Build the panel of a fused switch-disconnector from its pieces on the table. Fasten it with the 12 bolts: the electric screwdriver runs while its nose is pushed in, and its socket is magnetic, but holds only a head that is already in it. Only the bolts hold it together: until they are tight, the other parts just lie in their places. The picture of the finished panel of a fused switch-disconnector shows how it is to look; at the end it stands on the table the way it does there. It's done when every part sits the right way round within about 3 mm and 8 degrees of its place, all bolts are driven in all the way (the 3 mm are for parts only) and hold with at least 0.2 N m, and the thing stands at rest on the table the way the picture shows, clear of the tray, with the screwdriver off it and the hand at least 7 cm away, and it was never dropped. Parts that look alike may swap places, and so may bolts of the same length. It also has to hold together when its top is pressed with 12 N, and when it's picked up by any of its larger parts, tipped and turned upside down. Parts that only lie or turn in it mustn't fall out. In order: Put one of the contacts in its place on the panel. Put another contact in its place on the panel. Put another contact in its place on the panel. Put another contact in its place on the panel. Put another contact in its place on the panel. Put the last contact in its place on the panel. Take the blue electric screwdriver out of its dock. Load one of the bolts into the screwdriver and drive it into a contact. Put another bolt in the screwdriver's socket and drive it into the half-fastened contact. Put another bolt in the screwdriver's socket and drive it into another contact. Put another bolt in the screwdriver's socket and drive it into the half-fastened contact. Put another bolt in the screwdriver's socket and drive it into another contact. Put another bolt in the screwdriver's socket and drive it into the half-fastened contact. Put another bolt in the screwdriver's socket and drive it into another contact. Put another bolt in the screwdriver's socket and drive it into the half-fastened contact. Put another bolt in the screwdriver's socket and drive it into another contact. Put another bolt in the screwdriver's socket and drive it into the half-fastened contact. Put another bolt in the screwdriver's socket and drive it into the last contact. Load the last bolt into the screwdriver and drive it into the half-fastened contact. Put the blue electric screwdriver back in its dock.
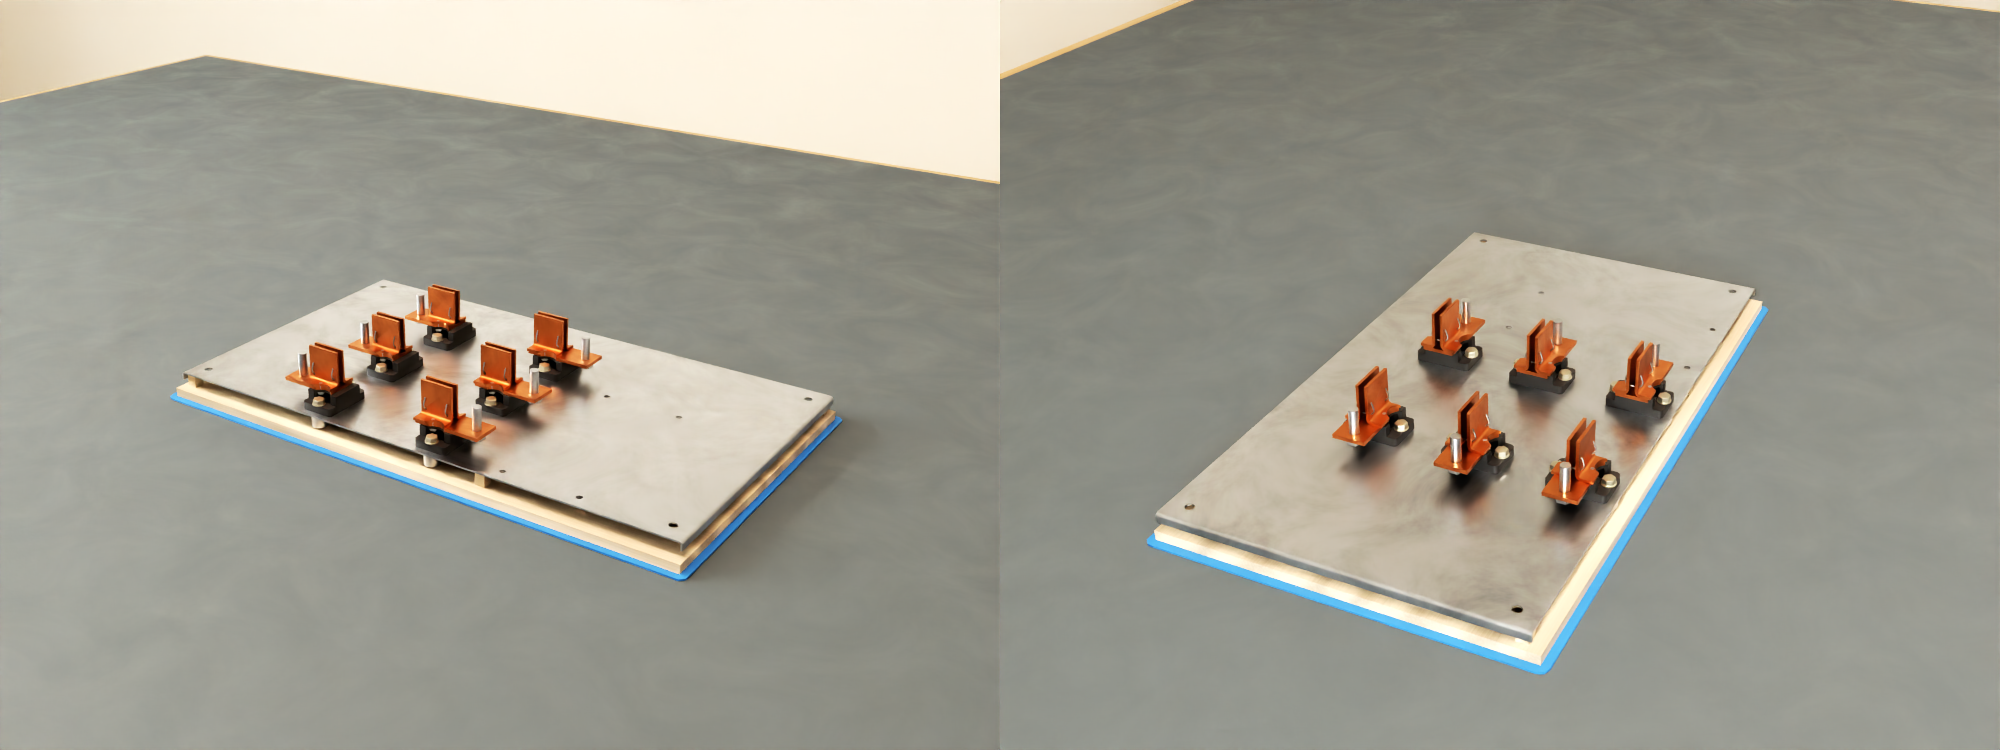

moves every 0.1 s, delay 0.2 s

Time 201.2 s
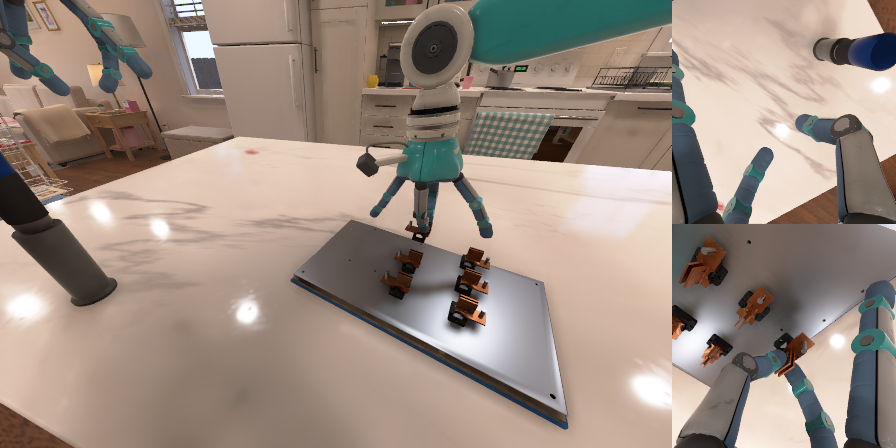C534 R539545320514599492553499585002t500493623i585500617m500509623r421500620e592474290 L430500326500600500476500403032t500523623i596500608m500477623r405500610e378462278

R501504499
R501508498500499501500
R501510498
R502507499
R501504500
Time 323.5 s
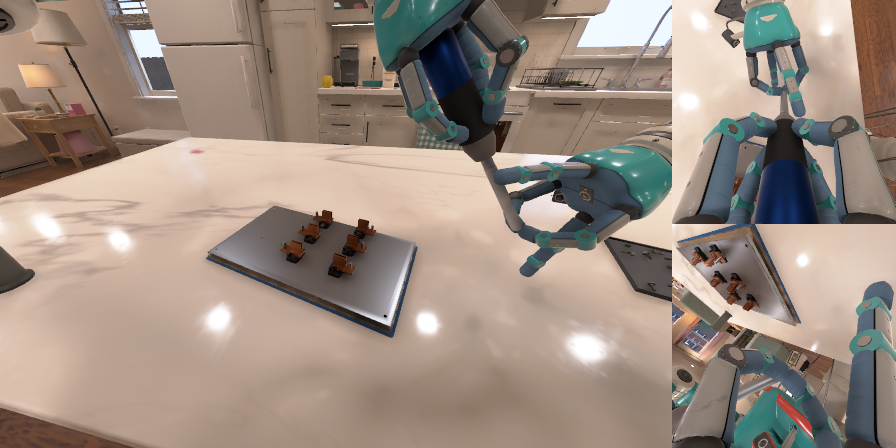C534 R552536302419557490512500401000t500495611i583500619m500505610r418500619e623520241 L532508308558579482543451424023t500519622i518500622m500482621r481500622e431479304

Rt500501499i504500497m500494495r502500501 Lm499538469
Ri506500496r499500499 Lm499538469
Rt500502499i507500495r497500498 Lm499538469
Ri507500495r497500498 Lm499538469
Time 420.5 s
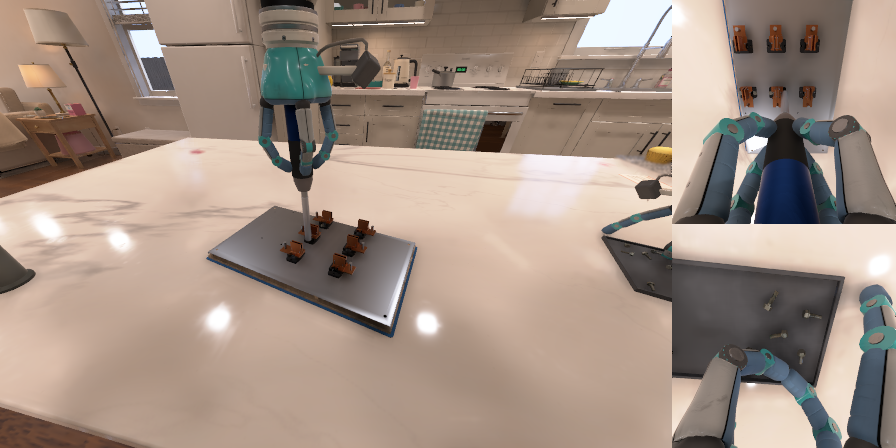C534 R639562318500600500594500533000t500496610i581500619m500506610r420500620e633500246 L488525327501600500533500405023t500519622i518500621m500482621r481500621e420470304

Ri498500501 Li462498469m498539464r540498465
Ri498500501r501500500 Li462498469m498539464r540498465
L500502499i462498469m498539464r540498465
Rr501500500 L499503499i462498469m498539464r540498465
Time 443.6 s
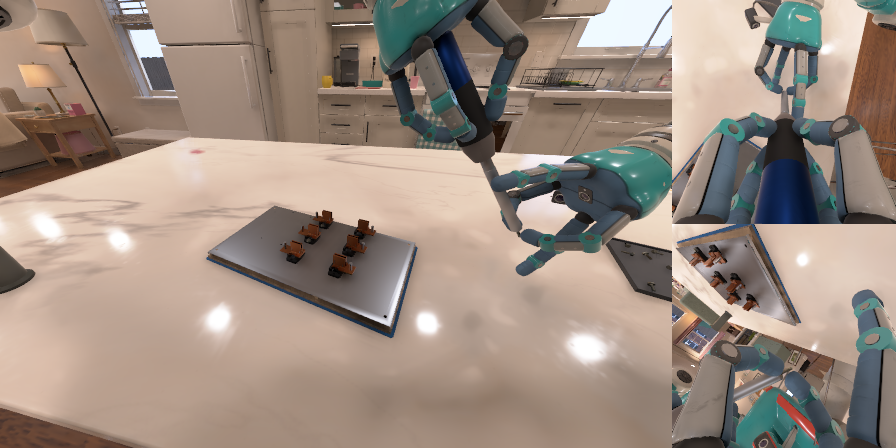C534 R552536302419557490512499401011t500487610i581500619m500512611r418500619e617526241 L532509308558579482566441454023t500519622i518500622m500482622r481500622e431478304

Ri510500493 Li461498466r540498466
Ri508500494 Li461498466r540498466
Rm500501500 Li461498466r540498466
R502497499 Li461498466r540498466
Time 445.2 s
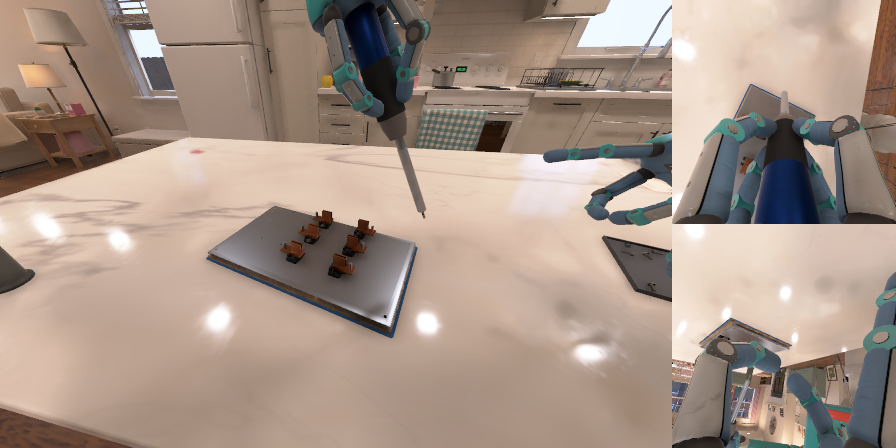C534 R586536308441580493450456425012t500487611i595500610m500513611r404500609e630510242 L505506316533594490559471424023t500519622i518500622m500482622r481500622e420469304

R531504508480539479500 L454509497510521519500i461498466r540498466
R530504508483540480500 L461511497508519517500i461498466r540498466
R530504508486540481500 L470513497506515513500i461498465r540498465
R530505508488541481500 L481514498503509508500i461498465r540498465
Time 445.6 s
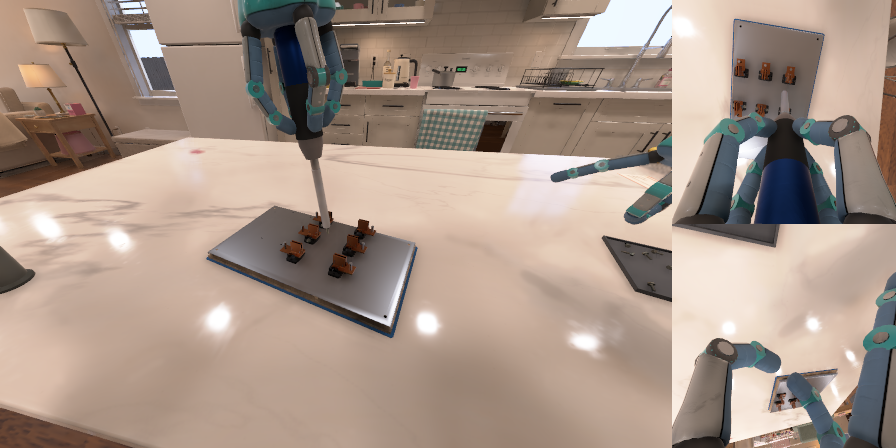C534 R598539311461592495412462473012t500487611i595500610m500513611r404500608e633503244 L488511316508600498540494409023t500519622i518500622m500482622r481500622e413464303

R530504508491542481500 L491513499501504504500i461498466r540498466
R530505508494540482500 L498509499i461498466r540498466
R531505509497537484500 L501505498i461498466r540498466
R533507510498529488500 L500501499i461498465r540498465
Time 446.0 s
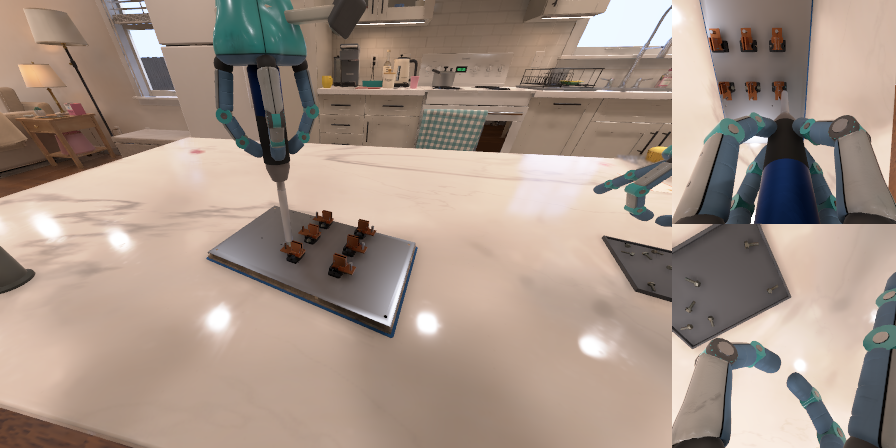C534 R613542315486599498407488534012t500487611i595500610m500513611r404500608e634500246 L483517316500600500532500405023t500519622i518500622m500482621r481500622e412466303

R536509510499519492500 Li461498465r540498465
R534512509500510496500 L500498500i461498466r540498465
R528514507 Li461498466r540498465
R518513504 Li461498466r540498465
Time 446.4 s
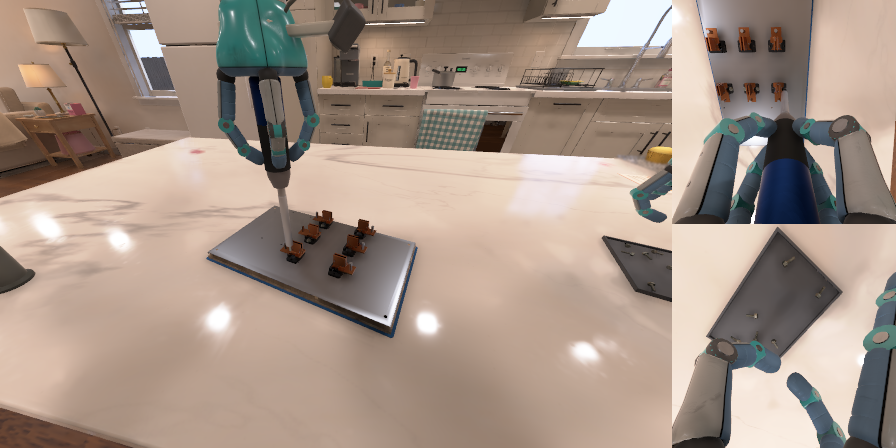C534 R628547319498600498421500562012t500487611i595500610m500513611r404500608e633498248 L483518316500600500532500405023t500519622i518500622m500482621r481500622e412466303

R509509501 Li461498466r540498465
R503504500 Li461498466r540498465
Li461498466r540498465
R500499499 Li461498466r540498465
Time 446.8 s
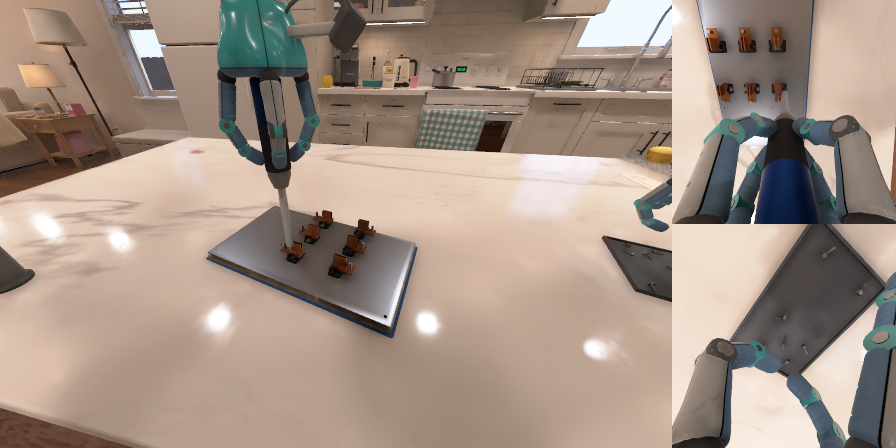C534 R633551321498600498422500562012t500487611i595500610m500513611r404500608e632499249 L483518316500600500532500405023t500519622i518500622m500482621r481500622e412466303

Li461498466r540498465
Li461498466r540498465
Li461498466r540498465
Li461498466r540498465
Li461498466r540498465
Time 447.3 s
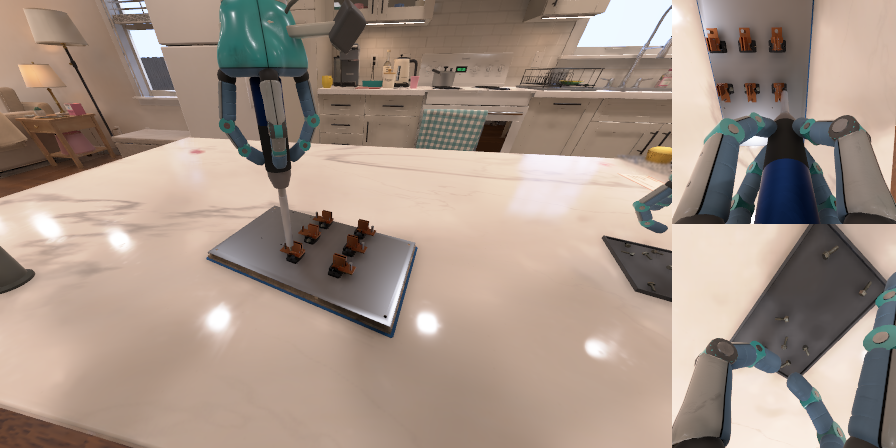C534 R633552321498600498422500562012t500487611i595500610m500513611r404500608e632499249 L483518316501600500532500405023t500519622i518500622m500482621r481500622e412466303

Li461498466r540498465
Li461498466r540498465
Li461498466r540498465
Li461498466r540498465
Li461498466r540498465
Li461498466r540498465
Li461498466r540498465
Li461498466r540498465
Li461498466r540498465
Li461498466r540498465
Li461498466r540498465
Li461498466r540498465
Li461498466r540498465
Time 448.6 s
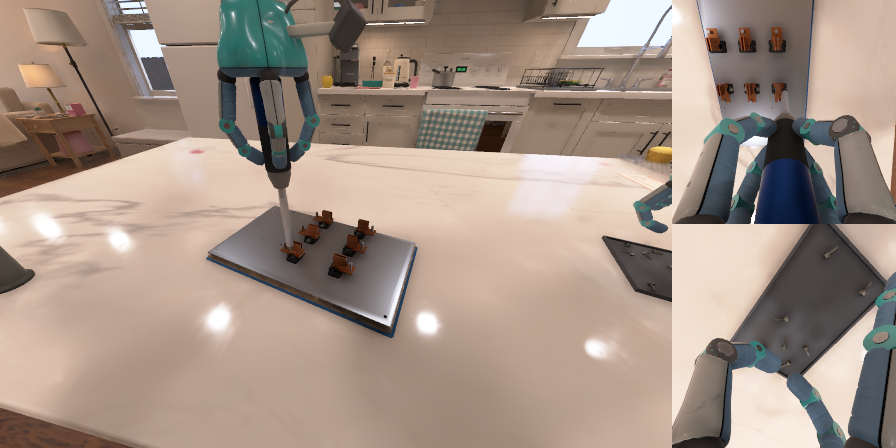C534 R633552321498600498422500562012t500487611i595500610m500513611r404500608e632499249 L483518316501600500532500405023t500519622i518500622m500482621r481500622e412466303

Li461498466m499539466r540498465
Li461498466r540498465
Li461498466r540498465
Li461498466r540498465
Li461498466r540498465
Li461498466r540498465
Li461498466r540498465
Li461498466r540498465
Li461498466r540498465
Li461498466r540498465
Li461498466r540498465
Li461498466r540498465
Li461498466r540498465
Li461498466r540498465
Li461498466r540498465
Li461498466r540498465
Li461498466r540498465
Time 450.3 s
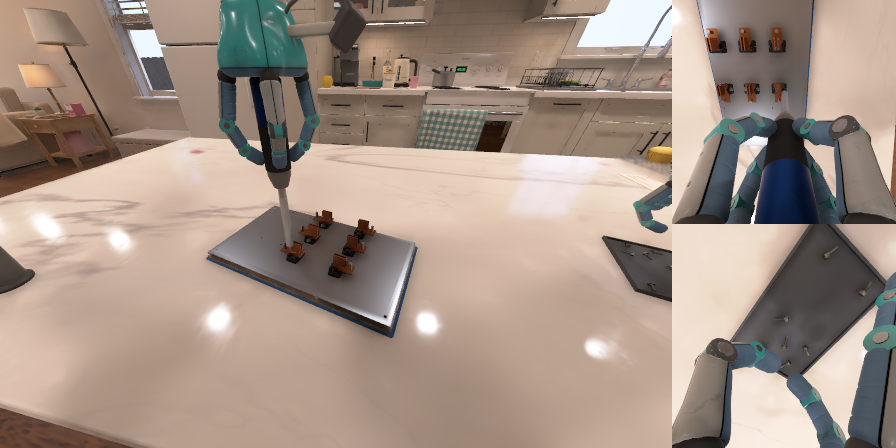C534 R633552321498600498422500562012t500487611i595500610m500513611r404500608e632499249 L483518316501600500532500405023t500519622i518500622m500482621r481500622e412466303

Li461498466r540498465
Li461498466r540498465
Li461498466r540498465
Li461498466r540498465
Li461498466r540498465
Li461498466r540498465
Li461498466r540498465
Li461498466r540498465
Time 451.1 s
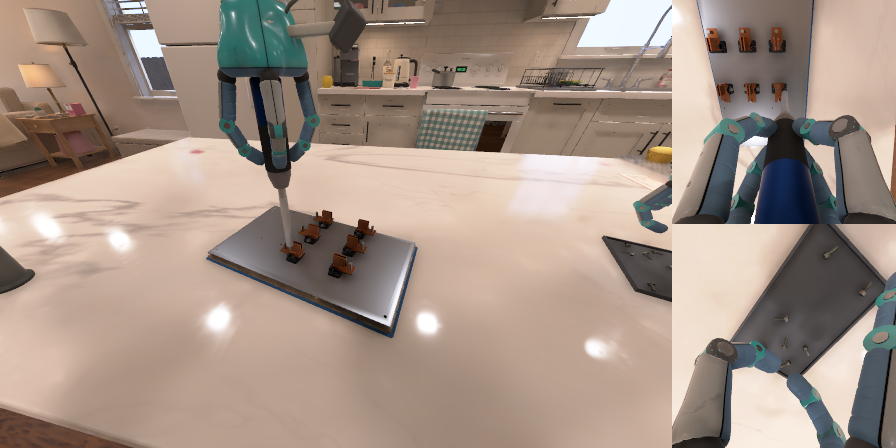C534 R633552321498600498422500562012t500487611i595500610m500513611r404500608e632499249 L483518316501600500532500405023t500519622i518500622m500482621r481500622e412466303

Li461498466r540498465
Li461498466r540498465
Li461498466r540498465
Li461498466r540498465
Li461498466r540498465
Li461498466r540498465
Li461498466r540498465
Li461498466r540498465
Li461498466r540498465
Li461498466r540498465
Li461498466r540498465
Lt500474483i461498465r540498464
Li461498465r540498464
Li461498466r540498465
Li461498466r540498465
Li461498466r540498465
Li461498466r540498465
Li461498466r540498465
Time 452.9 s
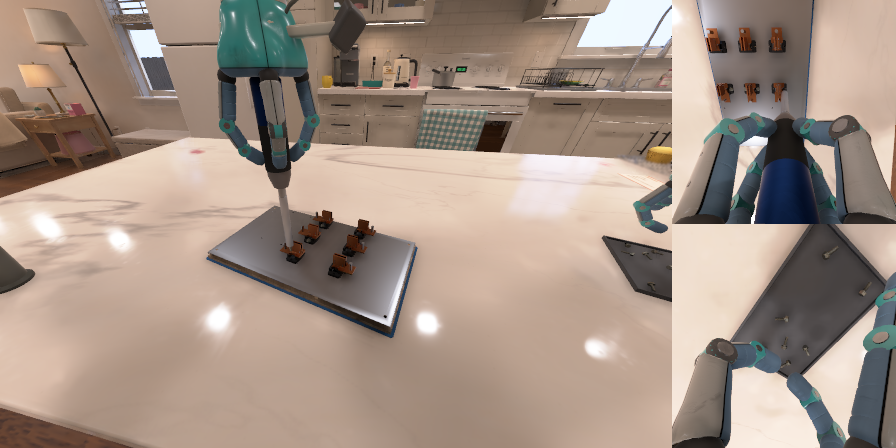C534 R633552321498600498422500562012t500487611i595500610m500513611r404500608e632499249 L483518316501600500532500405023t500519622i518500622m500482621r481500622e412466303

Li461498466r540498465
R499501499 L499499498i461498466r540498465
R499506499 L499502497i461498466r540498465
R499513499501501499500 L499504498i461498466r540498465
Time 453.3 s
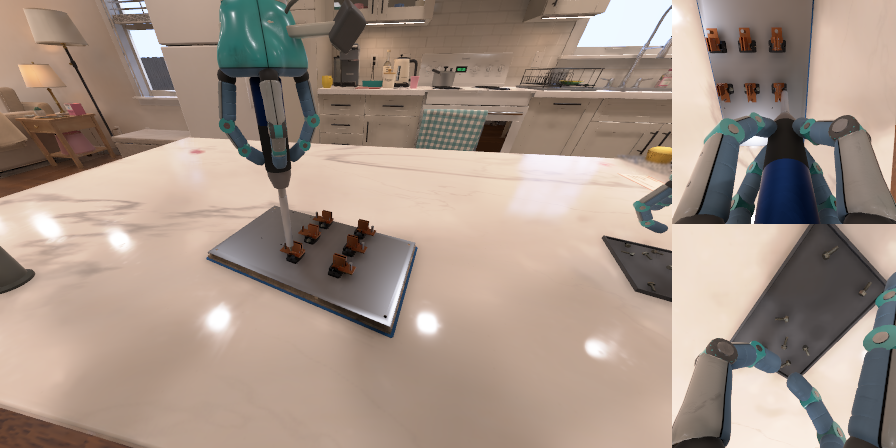C534 R633552321498600498422500562012t500487611i595500610m500513611r404500608e632500249 L483519316501600500532500405023t500519622i518500622m500482621r481500622e412466303

R498518498 L500504499i461498466r540498465
R498519498 L500503499i461498466r540498465
R499516498 L500502499i461498465r540498464
R500510498500501499500 L500500499i461498465r540498464
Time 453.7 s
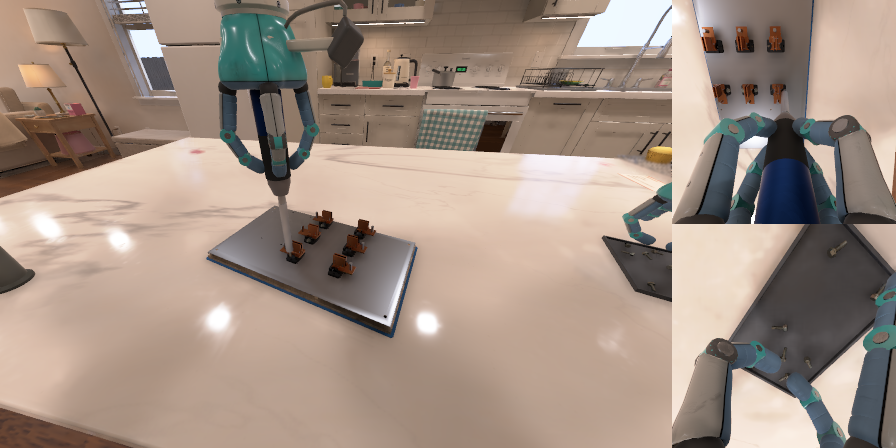C534 R632561320499600499422500563012t500487611i595500610m500513611r404500608e631503248 L483521315501600500532500405023t500519622i518500622m500482621r481500622e411468302

R500505499 L500499499i461498466r540498465
R500501500 L500499498i461498466r540498465
R500499500 Li461498466r540498465
R500499499 L500498499i461498465r540498464
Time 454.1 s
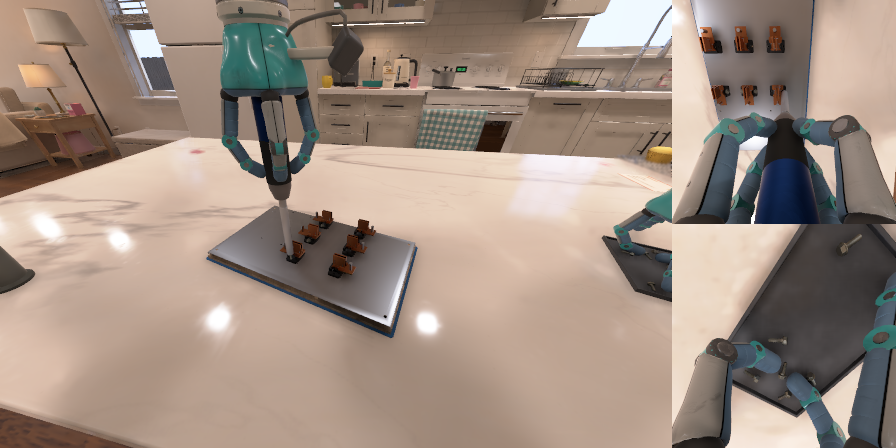C534 R632563320500600499423501563012t500487611i595500610m500513611r404500608e630504248 L483522315501600500532500405023t500519622i518500622m500482621r481500622e411469303

L500498499i461498465r540498464
L500499499i461498466r540498465
L500499499i461498466r540498465
Lt500474484i461498466r540498465
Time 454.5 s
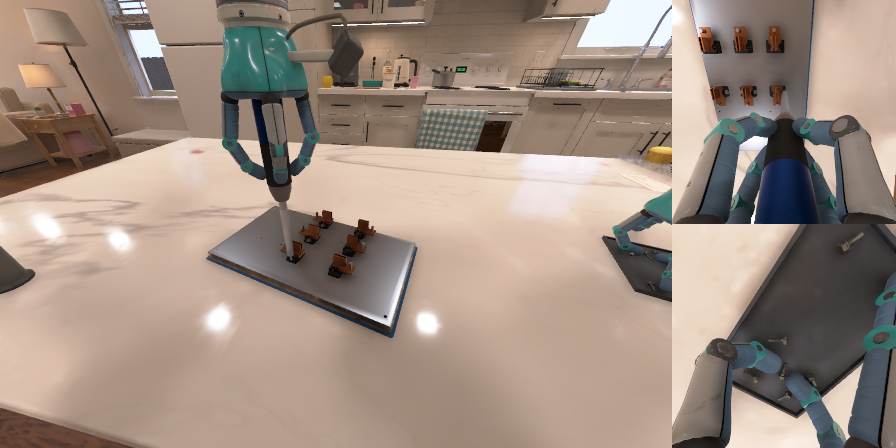C534 R632563320500600499423500563012t500487611i595500610m500513611r404500608e630504248 L483523315501600500532500405023t500519622i518500622m500482621r481500622e412469303

Rt500499500 Li461498465r540498464
Rm500501500 Li461498465r540498464
Li461498465r540498464
Li461498465r540498464
Li461498465r540498464
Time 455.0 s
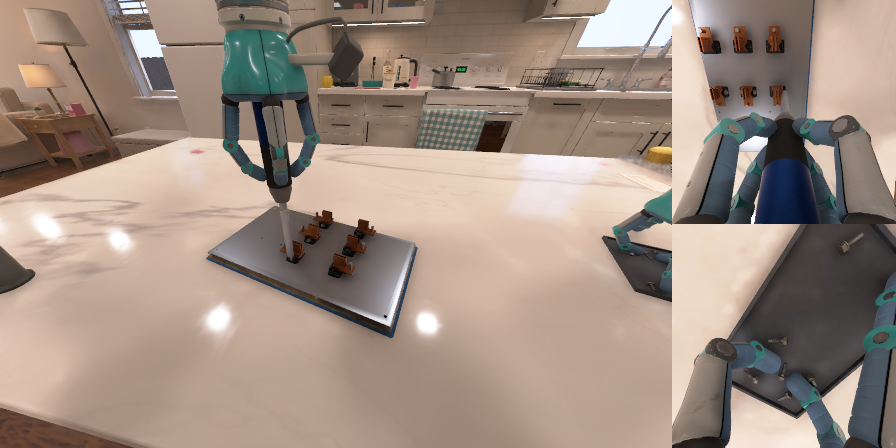C534 R632564320500600499423501563013t500487611i595500610m500513611r404500608e630504248 L483523315501600500532500405023t500519622i518500622m500482621r481500622e412469303

Rm500500501 Li461498465r540498464
Li461498465r540498464
Li461498465r540498464
Li461498465r540498464
Rm500501501 Li461498465r540498464
Li461498465r540498464
R500500499 Li461498465r540498464
R500501499 Li461498465r540498464
Li461498465r540498464
R500502499t500505501i501500499m500496501 Li461498465r540498464
Rt500505500 Li461498465r540498464
Rm500496501 Li461498465r540498464
Rt500504501m500496501 Li461498465m499539465r540498464
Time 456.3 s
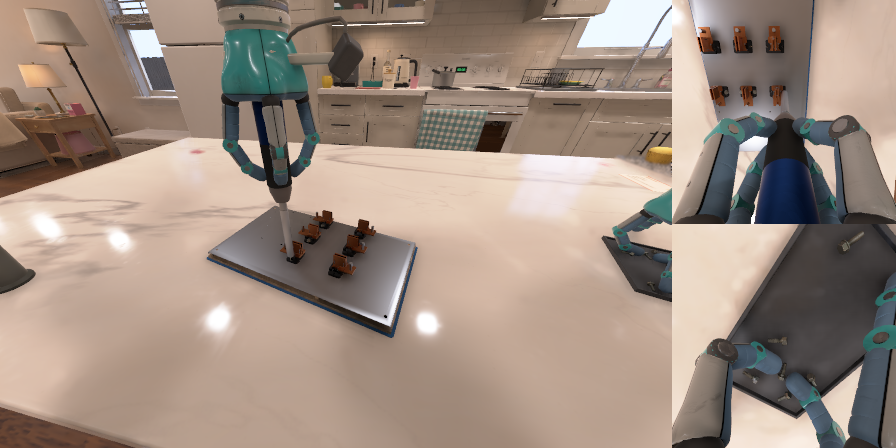C534 R632564320500600499423500563006t500491611i595500610m500510611r404500608e630505249 L483523315501600500532500405023t500519622i518500622m500482621r481500622e412469303

Rt500504501m500496501 Li461498465r540498464
Rt500504501m500496501 Li461498465r540498464
R500502499t500499500m500499500 Li461498465r540498464
Rt500501498i500500499m500496497r502500502 L500498500i461498465r540498464
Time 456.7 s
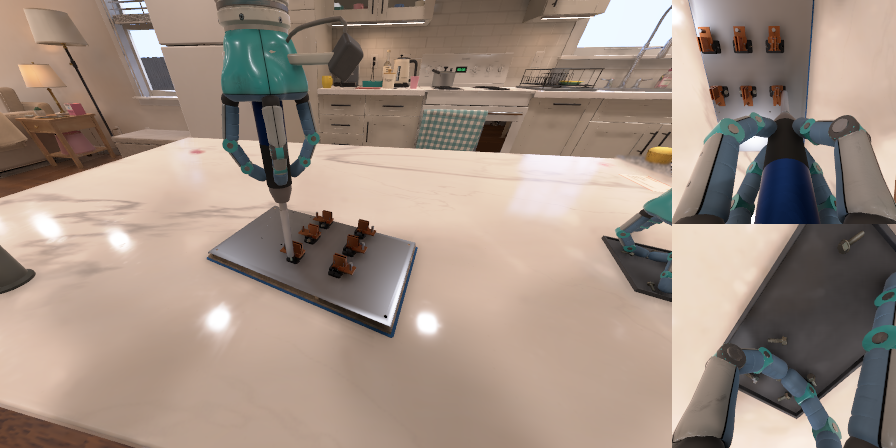C534 R632563320500600499423500563000t500495611i594500610m500506611r404500608e630505249 L483523315501600500532500405023t500519622i518500622m500482621r481500622e412469303

Rt500502497i498500501m500496496r504500503 Li461498465r540498464
Rt500503498i498500502r505500504 Li461498465r540498464
Rt500503499i498500502m500496498r505500504 Li461498465r540498464
Ri497500502m500495498r504500503 Li461498465r540498464
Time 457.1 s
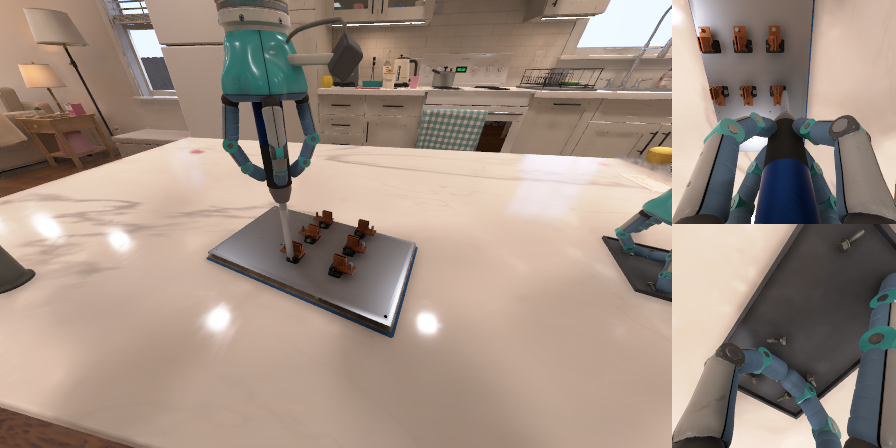C534 R632564320500600499423500563000t500494610i593500612m500506610r407500611e630505249 L483523315501600500532500405023t500519622i518500622m500482621r481500622e412469303

Rt500504498i496500503m500494497r505500504 Li461498465r540498464
Ri495500504m500493496r505500504 Li461498465r540498464
Rt500505497i495500504m500493495r506500504 Li461498465r540498464
L501498500i461498465r540498464
R500503498i493500505 Li461498465r540498464
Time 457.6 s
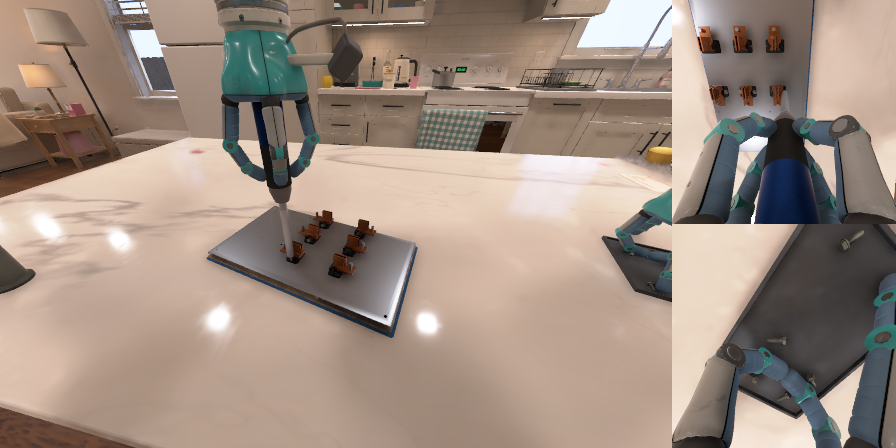C534 R632564321500600499423500563000t500494610i592500612m500506610r410500614e630505249 L483523315501600500532500405023t500519622i518500622m500482621r481500622e411469303

Rr506500504 L501499500i461498465r540498464
R501504498 L500499500i461498465r540498464
Ri494500504 L500499500i461498465r540498464
Ri495500504 L500499500i461498465r540498464
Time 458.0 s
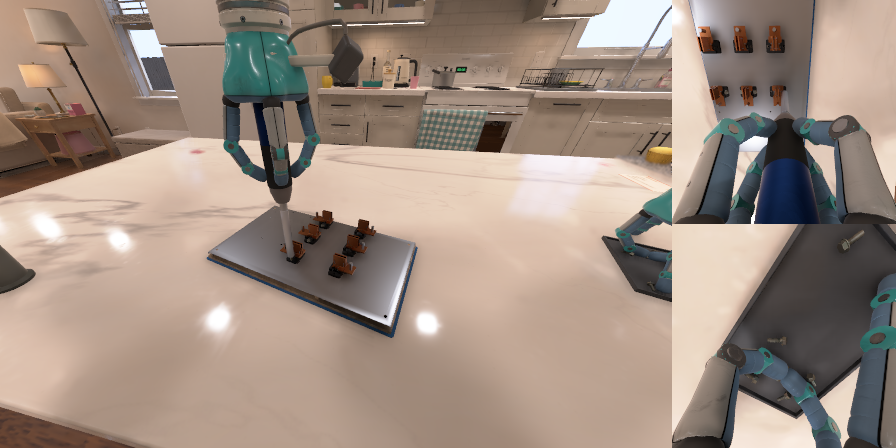C534 R632564320500600499423500563000t500494610i592500613m500506610r411500614e630505249 L483524315501600500532500405023t500519622i518500622m500482621r481500622e412469303

Li461498465r540498464
Li461498465r540498464
R500501498i493500505 L501498499i461498465r540498464
R500499498 Li461498465r540498464
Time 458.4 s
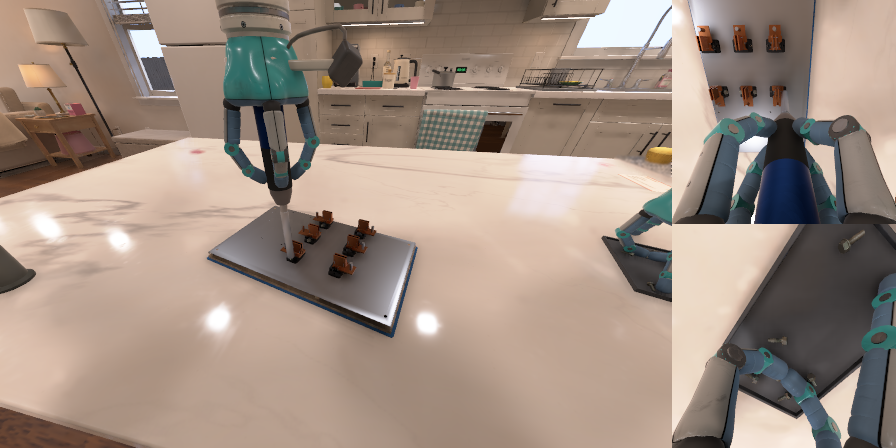C534 R633564321500600499423500563000t500494610i592500613m500506610r411500614e630505249 L483524316501600500532500405023t500519622i518500622m500482621r481500622e412470303

R500496499 Li461498465r540498464
R500494499r506500504 Li461498465r540498464
R500494499i494500504r506500503 Li461498465r540498464
Ri495500503r506500503 Li461498465r540498464
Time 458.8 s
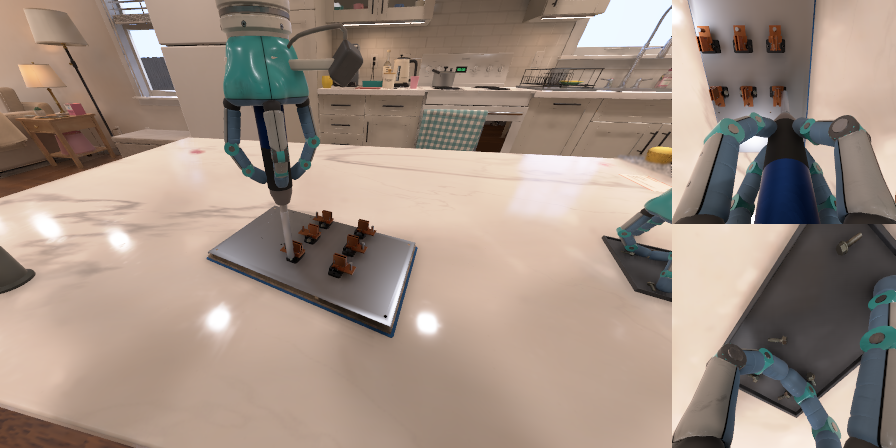C534 R632563320500600499423501563000t500495610i587500616m500506610r415500617e630504249 L483524315500600500532500405023t500519622i517500622m500482621r481500622e412469303

R500497499r506500503 Li461498465r540498464
Ri497500502r505500503 Li461498465r540498464
Ri497500502 Li461498465r540498464
Rr503500502 Li461498465r540498464
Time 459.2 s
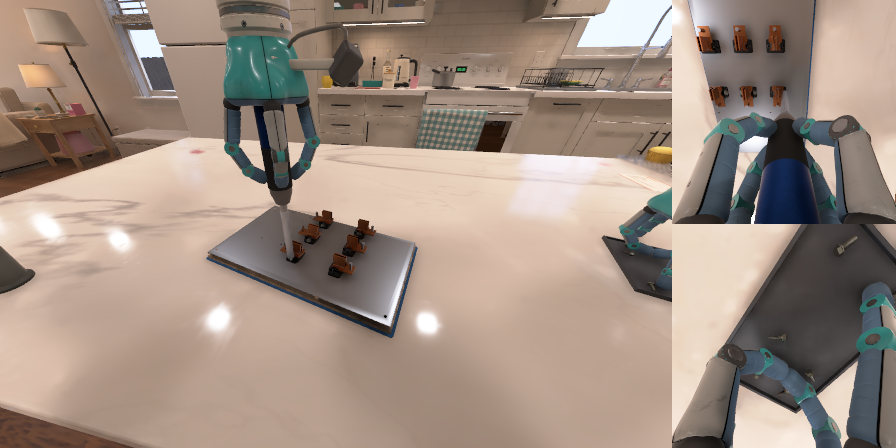C534 R632562320500600499423501563000t500495610i583500619m500506610r421500620e630504248 L483524315500600500532500405023t500519622i517500622m500482621r481500622e412469303

Ri499500500 Li461498466r540498464
Li461498466r540498464
Li461498466r540498464
Ri497500502 Li461498466r540498464
Ri496500502r501500500 Li461498466r540498464
Li461498466r540498464
Ri498500501r502500501 Li461498466r540498464
Ri497500501 Li461498466r540498464
Li461498466r540498464
